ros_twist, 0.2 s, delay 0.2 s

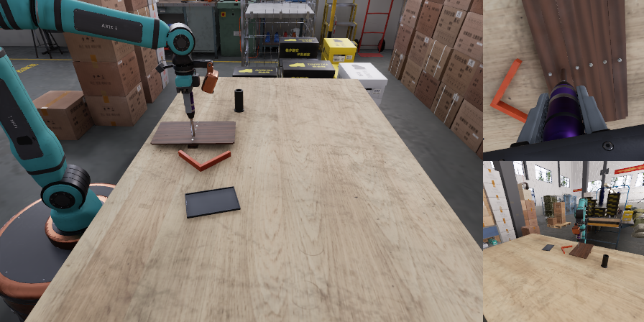R 542 54 146, 1 0 -100, 13 99 0, 33. Base. Camera 601 -898 572, 10 81 -58, 99 -14 -1

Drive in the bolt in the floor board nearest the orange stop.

twist: {linear: {x: 0.000, y: 0.000, z: -0.021}, angular: {x: 0.00, y: 0.00, z: 0.00}}
gripper: {position: 0.000}
cmd_vel: {linear: {x: 0.000, y: 0.000}, angular: {z: 0.00}}
